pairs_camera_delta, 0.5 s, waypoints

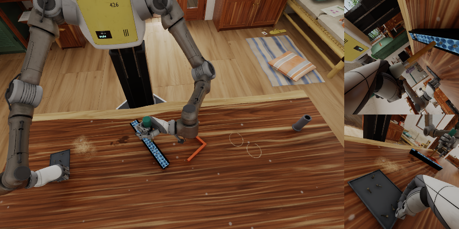R -530 297 857, -9 53 84, 85 -40 34, 0, tips 19 45 123, 20 57 123, 7 47 80, -11 44 71. L -155 96 762, -82 50 -27, 56 65 -50, 0, tips 22 -63 116, 21 -40 74, 6 -39 73, -10 -36 67. Base. Camera 869, -2 -56 -83

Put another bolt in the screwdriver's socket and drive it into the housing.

R: position x=+0 y=+0 z=+1 rotation rx=-0.1 ry=+0.0 rz=+0.0 thumb thumb_x=+1 thumb_y=+4 thumb_z=-2 index index_x=+1 index_y=-3 index_z=-1 middle middle_x=+0 middle_y=+0 middle_z=-7 ring ring_x=+0 ring_y=+0 ring_z=-5 | L: position x=+0 y=+0 z=+0 rotation rx=+0.2 ry=+0.2 rz=-0.2 thumb thumb_x=+1 thumb_y=-8 thumb_z=-5 index index_x=+1 index_y=-7 index_z=-13 middle middle_x=+0 middle_y=-11 middle_z=-10 ring ring_x=-1 ring_y=-8 ring_z=-9 | base forward=+0 left=+0 turn_left=+0.0
